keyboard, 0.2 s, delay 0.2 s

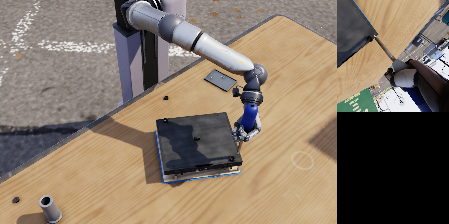R 200 821 588, -74 31 -60, 67 43 -60, 0, tips 31 50 88, 17 31 68, 4 30 67, -8 27 63. Base. Camera 1788, 1 77 64, 100 -1 0

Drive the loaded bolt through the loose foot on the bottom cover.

> a1 index 0 0 -1 B -1 -14 0.0
